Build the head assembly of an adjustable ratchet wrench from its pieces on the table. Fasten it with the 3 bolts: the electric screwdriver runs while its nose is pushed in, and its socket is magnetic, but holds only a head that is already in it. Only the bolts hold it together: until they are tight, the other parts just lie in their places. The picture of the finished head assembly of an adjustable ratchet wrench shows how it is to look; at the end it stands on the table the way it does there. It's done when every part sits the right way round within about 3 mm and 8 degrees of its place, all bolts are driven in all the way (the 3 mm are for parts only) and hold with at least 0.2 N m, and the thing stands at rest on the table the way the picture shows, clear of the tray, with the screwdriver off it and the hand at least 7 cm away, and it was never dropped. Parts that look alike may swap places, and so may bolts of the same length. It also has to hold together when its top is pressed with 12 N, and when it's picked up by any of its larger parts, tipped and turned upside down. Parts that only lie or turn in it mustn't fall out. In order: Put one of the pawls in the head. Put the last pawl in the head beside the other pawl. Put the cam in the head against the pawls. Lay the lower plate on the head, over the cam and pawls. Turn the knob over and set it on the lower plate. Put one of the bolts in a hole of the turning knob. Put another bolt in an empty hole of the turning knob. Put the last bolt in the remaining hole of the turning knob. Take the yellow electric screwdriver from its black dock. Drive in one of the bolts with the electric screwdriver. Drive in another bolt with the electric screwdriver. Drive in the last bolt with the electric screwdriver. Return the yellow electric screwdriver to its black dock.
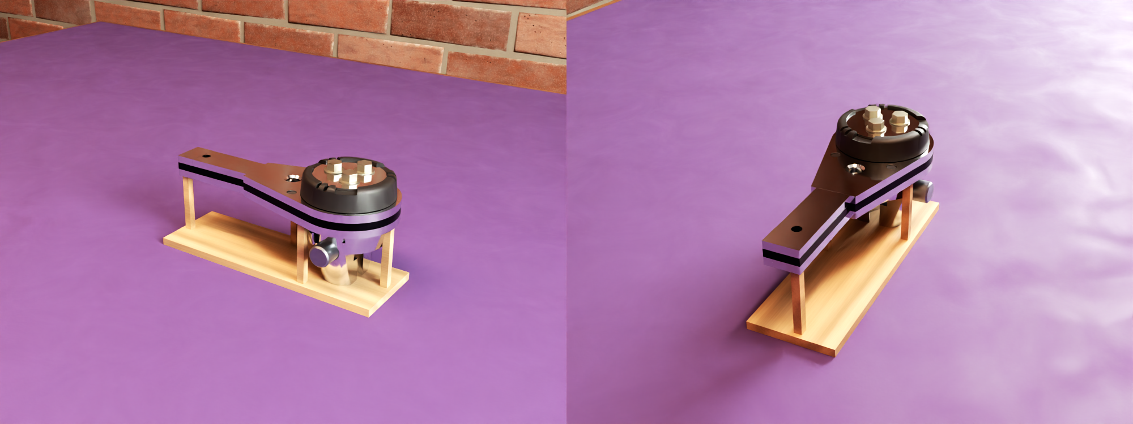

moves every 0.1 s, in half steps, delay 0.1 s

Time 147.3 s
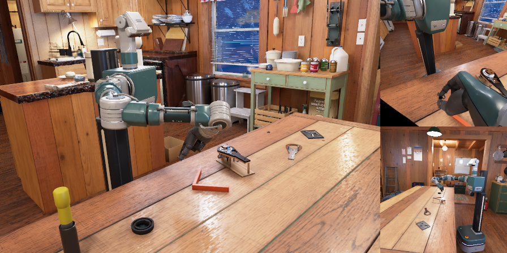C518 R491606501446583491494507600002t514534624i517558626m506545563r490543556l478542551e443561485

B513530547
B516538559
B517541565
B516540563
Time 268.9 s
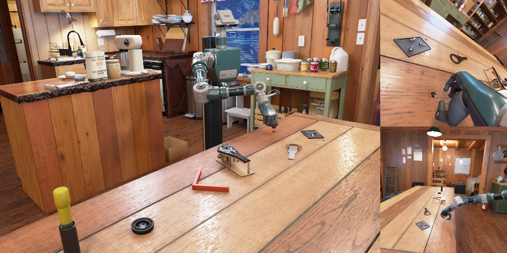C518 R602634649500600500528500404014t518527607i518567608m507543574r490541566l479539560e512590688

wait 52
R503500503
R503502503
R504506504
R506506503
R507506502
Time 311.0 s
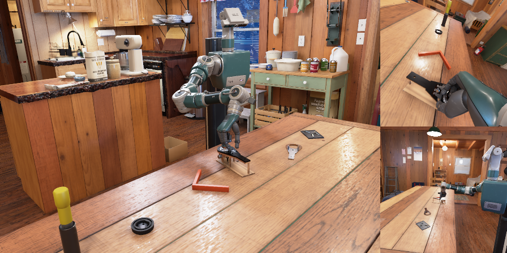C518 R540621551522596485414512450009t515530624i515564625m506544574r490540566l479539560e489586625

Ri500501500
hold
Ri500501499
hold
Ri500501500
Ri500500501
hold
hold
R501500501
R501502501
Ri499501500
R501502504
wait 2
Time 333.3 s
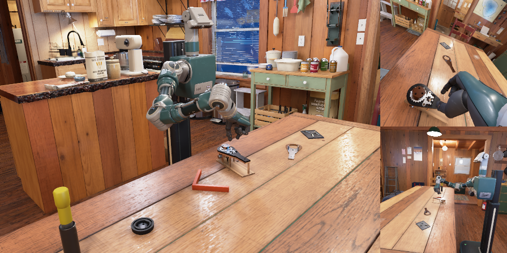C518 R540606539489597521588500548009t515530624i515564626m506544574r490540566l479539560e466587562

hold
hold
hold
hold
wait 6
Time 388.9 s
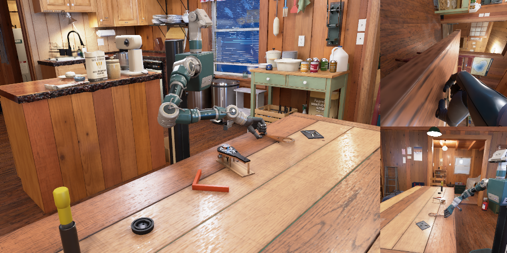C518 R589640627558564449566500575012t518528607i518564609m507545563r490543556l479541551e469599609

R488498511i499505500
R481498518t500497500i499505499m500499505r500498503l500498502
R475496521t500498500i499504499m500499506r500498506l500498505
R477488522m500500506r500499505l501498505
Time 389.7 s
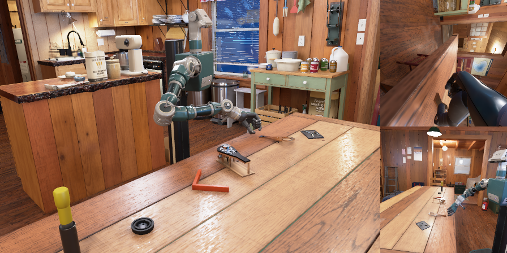C518 R582632633556565448568500573025t516519606i516574608m507544573r490541563l478539557e465597609

R506470497508530509500r500500502l500500502
R511482495512542510500r500500502
R513492493517550512500r500500502
R514496492518554510500l501500501
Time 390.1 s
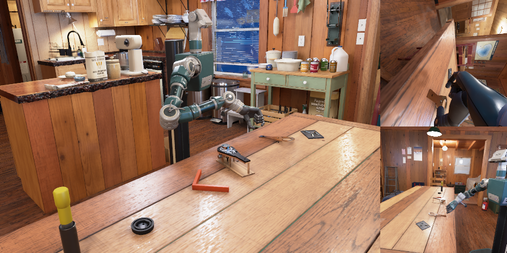C518 R584628631535574442586499551031t516515607i516578608m507543574r490541565l478539559e474607613

R514498492520554509500
R513496490521554508500
R513496490520554506500
R512498489520552503500
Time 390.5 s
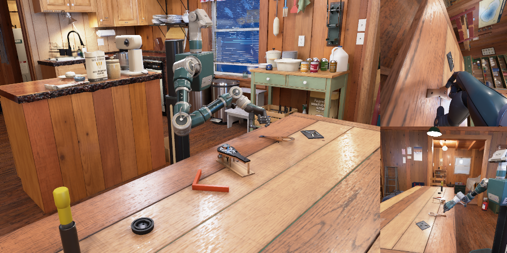C518 R585628629508584446599499513031t516515607i516578608m507543574r490541566l479539560e488617621

R512498489520552501500
R513496490520552498500
R513494493520552498500
R512496492520552495500
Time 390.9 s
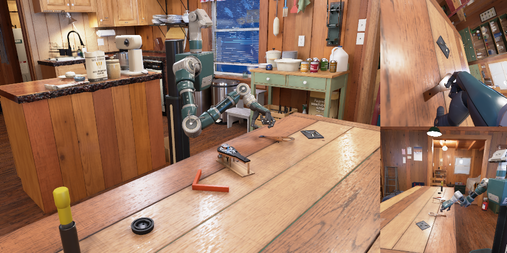C518 R587628627490592461597500474031t516515607i516578608m507543574r490541566l479539560e500622629

R512496492520554492500
R509496492519554491500
R509496492517552489500
R509496492515552486500
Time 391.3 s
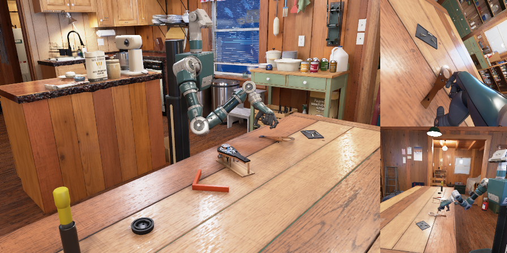C518 R589627625485597481579500439031t516515607i516578608m507543574r490541566l479539560e509625637

R512496492513552485500e530504526
R512498492513552485500
R512498492512552483500
R510498493509552480500
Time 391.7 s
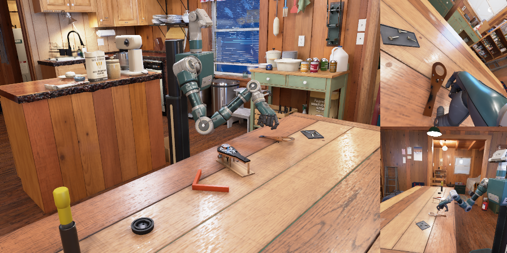C518 R592627623492600496549500413031t516515607i516578608m507543574r490541566l479539560e516626643

R510496493506552480500
R510498493506552480500
R512498492503552480500
R512496492502552479500
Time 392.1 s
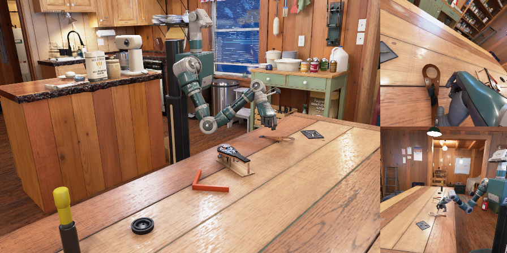C518 R595627621507600501512500401031t516515607i516578608m507543574r490541566l479539560e521627651

R512496492499552479500
R510496493496552479500
R510496493495552480500
R510496493492552480500
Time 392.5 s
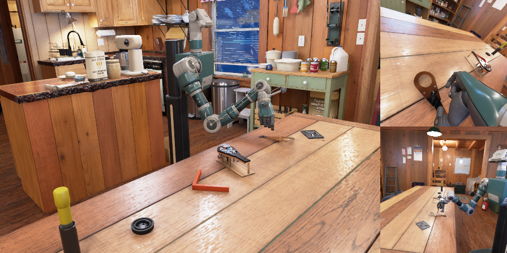C518 R598626619522597494473500404031t516515607i516578608m507543574r490541566l479539560e527627658

R511496495492552480500
R513496496491550481500
R511498497491544484500
R507498499490532490500e523492525
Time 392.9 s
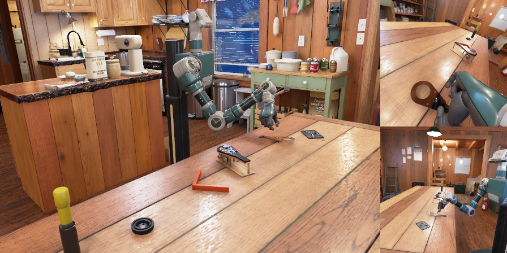C518 R601626617530593478440500420031t516515607i516578608m507543574r490541566l479539560e533625664

R503498500494520494500
R501498501497508497500
hold
hold
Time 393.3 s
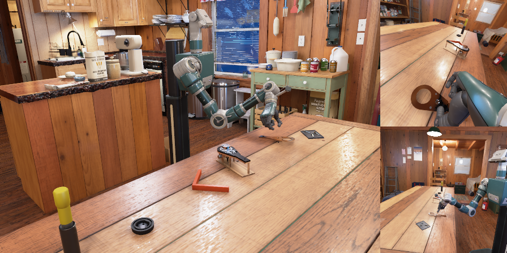C518 R602625616530591473433500425031t516515607i516578608m507543574r490541566l479539560e535624667

hold
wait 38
R499504501t500499502i500501502
R499516501e492502488
R500532500t500499501e484506477
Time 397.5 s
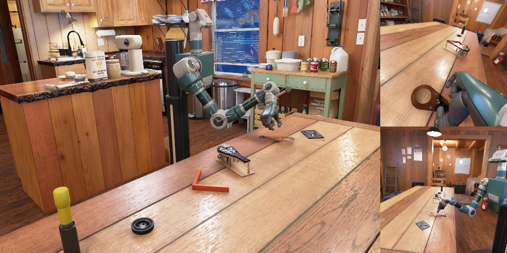C518 R602627616530591473434500425032t516514609i516579609m507543574r490541566l479539560e534625666

R501550499e474510470
R500556500e474510472
R499540501
R500520503
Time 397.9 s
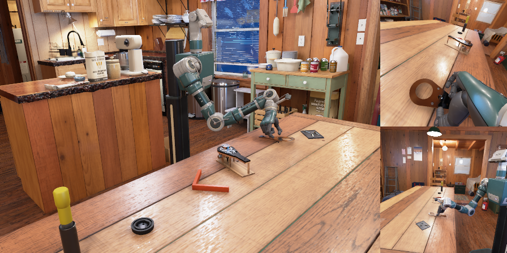C518 R602637616530591472433499425033t516514609i516580610m507543574r490541566l479539560e529627661

R501506504
hold
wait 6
R501500501
R501502501
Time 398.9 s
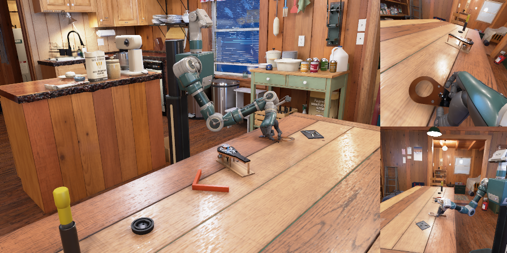C518 R602638616530591473434500425033t516514609i516580610m507543574r490541566l479539560e529627662

R500504503
hold
R499502501
R499502501
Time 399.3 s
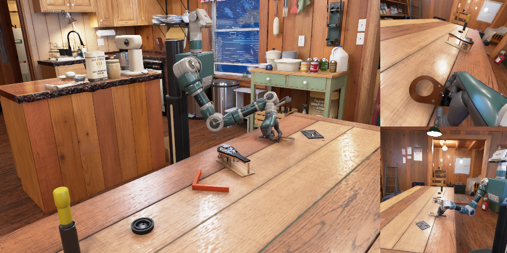C518 R602639616530591473434500425033t516514609i516580610m507543574r490541566l479539560e529627662

R499504501
R500504503
hold
R498502504
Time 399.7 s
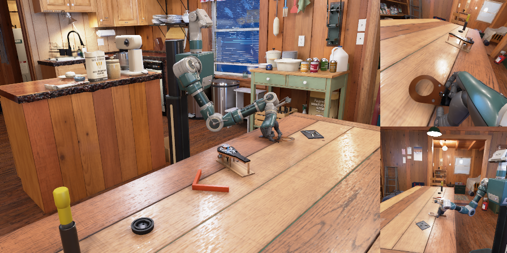C518 R602640616530591473434500425033t516514609i516580610m507543574r490541566l479539560e529627662

hold
R499502501
hold
R499504501
R499498501
hold
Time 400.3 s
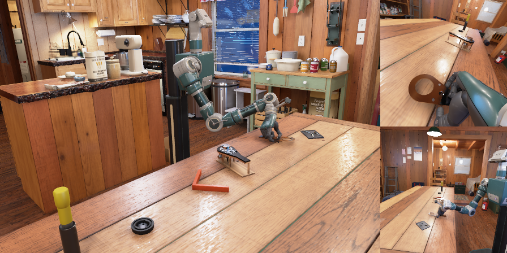C518 R602641616530591473434500425033t516514609i516579610m507543574r490541566l479539560e528627662

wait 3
R500500503
hold
Rt500501499i500500499
Rt500505498i500495498
R499498501e499498487
hold
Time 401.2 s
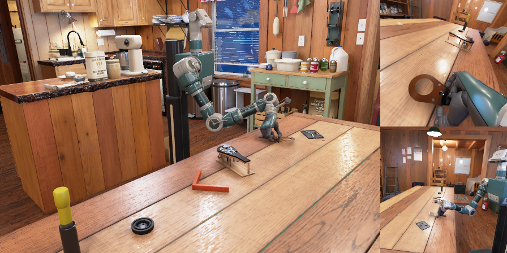C518 R602641616530591473434500425029t516517607i516577608m507543574r490541566l479539560e528627661

R500496500t500503499i500499499
Ri501497499l500500499
Rt501506499i501493498m500500497r500500497l500500498
Rt501508498i501491497l500500497
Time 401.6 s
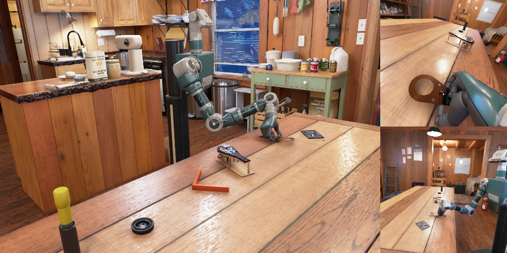C518 R602640616530591473434500425026t515519607i516575608m507543574r490541566l479539559e528627661

Rm500500497r500500497
Rt501509498i501492498m500500497r500500497l501500497
Rm500500497
Rm500500497r500500497l501501498
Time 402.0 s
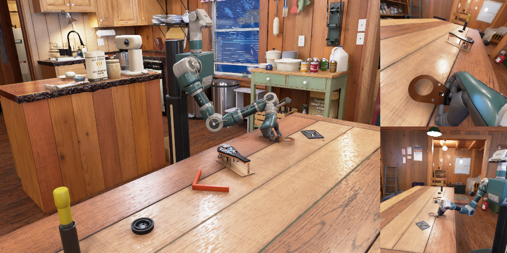C518 R602640616530591473434500425024t515520606i516574607m507543569r490541561l479539555e528627661

Rt502508498m500500497r500500497l500500498
Rm500500497l500500498
Rm500500497r500501497l500500498
Rm500500497
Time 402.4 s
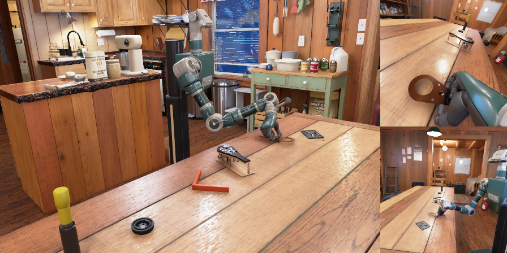C518 R602640616530591473434500425024t516520606i516574608m507543565r490541558l479540553e528627661

Rm500501498l500501499
Rr499501499
Rm500501499l500501499
Rr500501499l500501499
Rr500501499
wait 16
Rt500508498
hold
hold
hold
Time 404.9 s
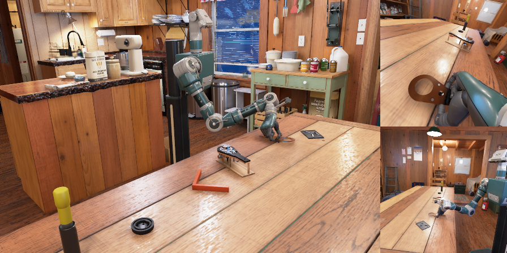C518 R602640616530591473434500425025t516520606i516574608m507545563r490543556l478541551e528627661

hold
hold
hold
Rt501508498
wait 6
R498492504
R498484504500498500500
R498472504500496500500
R496464507500492500500t501509498i501491497
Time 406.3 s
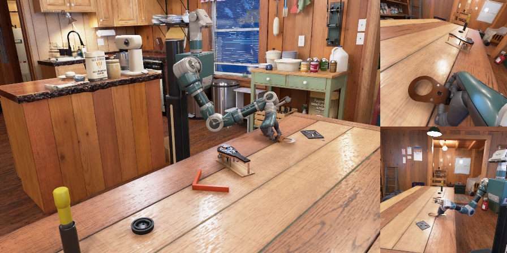C518 R602638616530592473435500424024t516520606i516573608m507545563r490543556l478541551e529627660

R495458513499486499500
R492460518499478499500
R490464521500472500500
R488468522500468500500
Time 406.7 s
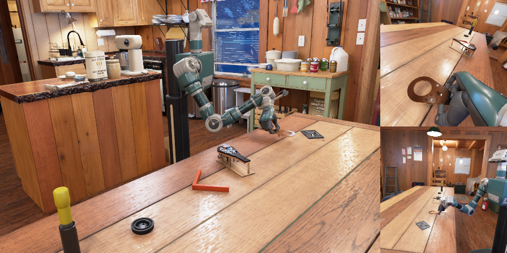C518 R601630619534591478447500415024t516520607i517573608m507545563r490543556l478541551e526628658

R488470522499464499500
R488472525499464499500
R488474525500464500500e471506478
R489474527500464500500
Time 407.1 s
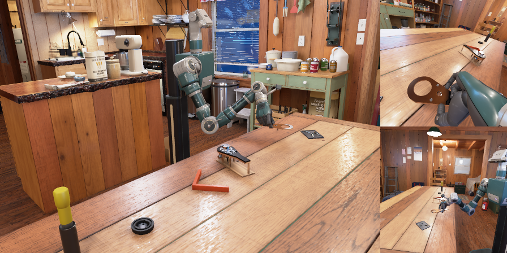C518 R599624625539591488471500404023t516520607i517573608m507545563r490543556l478541551e520630655

R488474525499464499500
R488476525499464499500
R489476524500462500500
R494478522500462500500
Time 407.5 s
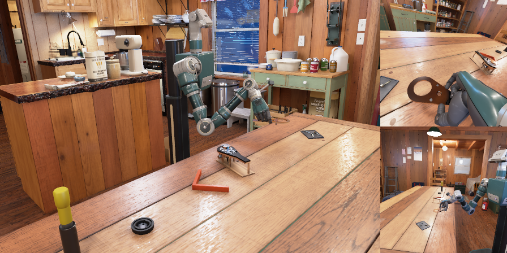C518 R597619630541591498498499400023t516520607i517573608m507545563r490543556l478541551e514630652

R501482524500464500500
R511486526499464499500
R519492526500464497500e491496481
R523496525501464499500
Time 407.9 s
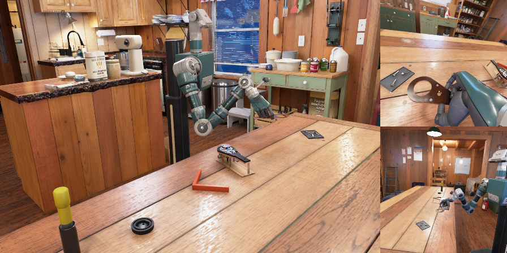C518 R599617635541591509525499403023t516520607i517573608m507545563r490543556l478541551e512630649

R526496525500464500500
R526496525499464499500
R525498526500464497500
R525498526501464499500
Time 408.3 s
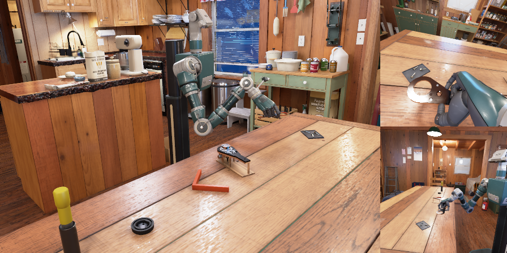C518 R604617641537591520550498414023t516521607i517573608m507545563r490543556l478541551e512629646

R525500526501464499500
R528500526500464497500
R529500525500464497500
R529500525500462500500
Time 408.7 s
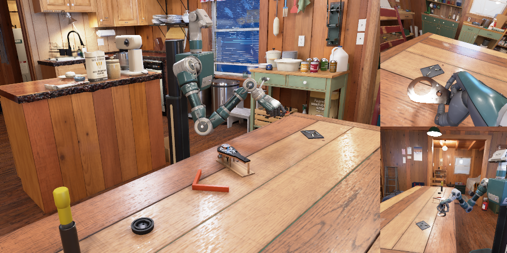C518 R610617646531591529572498430023t516521607i517573608m507545563r490543556l478541551e513627643

R526498525500464500500
R526496525500464497500
R525496526500464497500
R526496528501464499500
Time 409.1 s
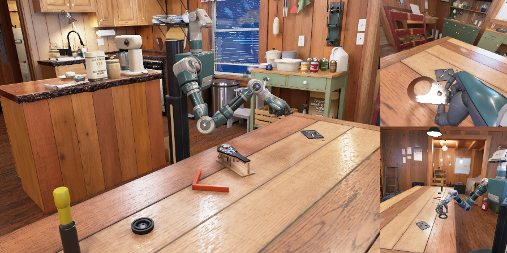C518 R616617651522591536588498453023t516521607i517573608m507545563r490543556l478541551e517624640

R526496528501464499500
R526498528501464499500
R526498528501464499500
R528498529501464499500
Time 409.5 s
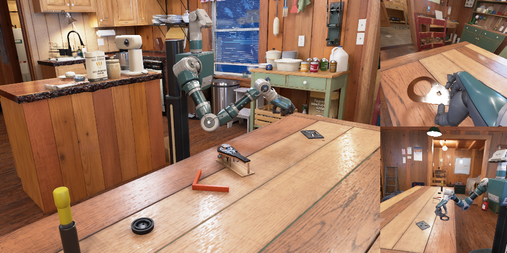C518 R622618657511590542598498478023t516521607i517573608m507545563r490543556l478541551e523620638

R528500529499464499500t502509497
R528502529499464499500
R528500526501464499500e537468492
R529498525501464499500t501509498e539460483
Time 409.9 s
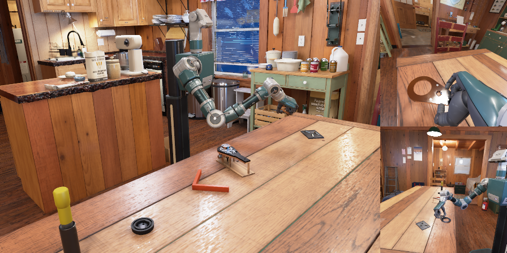C518 R628618663500590543600497506023t517521607i517573608m507545563r490543556l478541551e531615637

R528498523501464499500e539454480
R526500522500464500500e540452484
R525500523500464500500
R522500526501468499500e544464508
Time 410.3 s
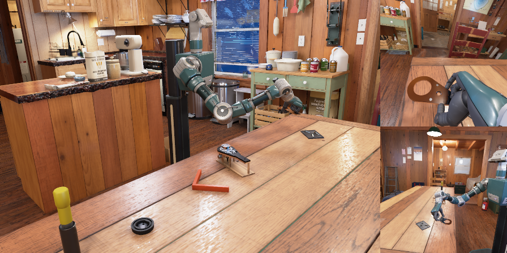C518 R633619667488590542594497533023t517521607i517573608m507545563r490543556l478541551e540605635

R518500525501474499500
R512498516500480500500
R507498510500486500500
R504498507
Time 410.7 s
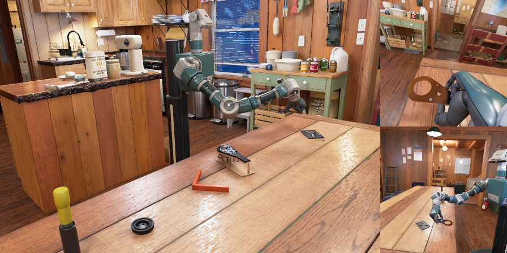C518 R636619671482590540588497548023t517521607i517573608m507545563r490543556l478541551e546600637

R501498504500498500500
hold
hold
hold
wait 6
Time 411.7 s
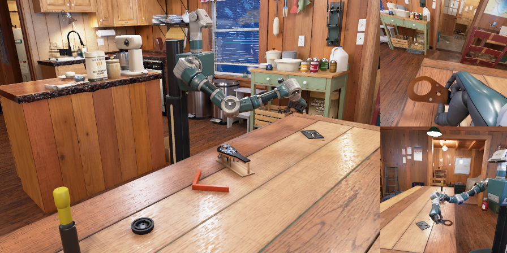C518 R637619671481590540588497548023t517521607i517573608m507545563r490543556l478541551e547600637

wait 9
B500499500
B499495500
Rt500509497 B499489500
B498483500
B498478500
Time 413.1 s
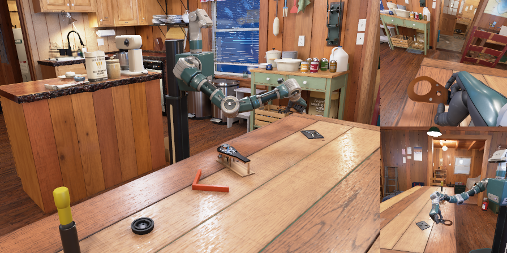C518 R635619669481590540587497548023t516521607i517573608m507545563r490543556l478541551e545600634

B497473501
B497468501
B496464501
B496459500
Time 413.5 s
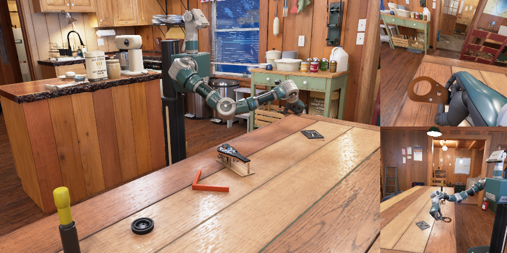C518 R628619659481590540587497549023t516521607i517573608m507545563r490543556l478541551e537600623

B495455501
B495451501
B494448501
B494445501
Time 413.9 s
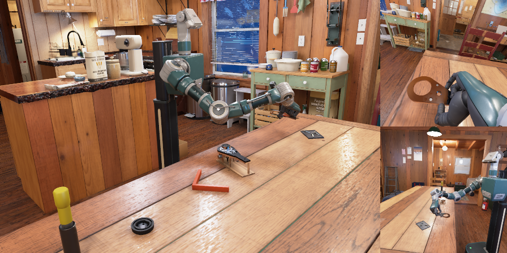C518 R617619643481590540587497549023t516521607i517573608m507545563r490543556l478541551e526600606

B494443501
B494441501
B494439501
Rt501509497 B494437501
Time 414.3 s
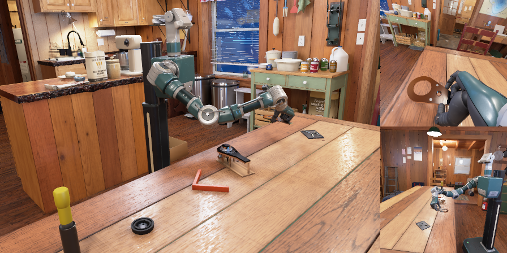C518 R603619622481590540587497549023t516521607i517573608m507545563r490543556l478541551e512600585

B493437501
B493437501
B493438501
B494439501
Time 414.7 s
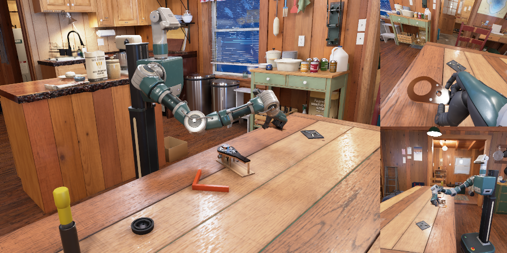C518 R588619600481590540587497549023t516521607i517573608m507545563r490543556l478541551e497600562

B494440501
B494442501
B494445501
B494448501
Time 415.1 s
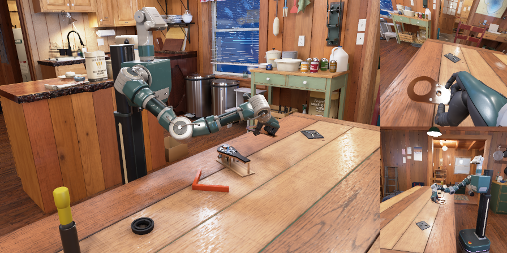C518 R574619579481590540587497549023t516521607i517573608m507545563r490543556l478541551e483600542

B495451501
B496454501
B496458501
B496462501
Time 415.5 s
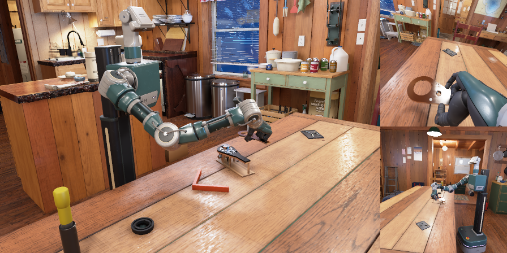C518 R562619562481590539587497550023t516521607i517573608m507545563r490543556l478541551e472600525

B496467501
B497472501
B498478500
B498483500
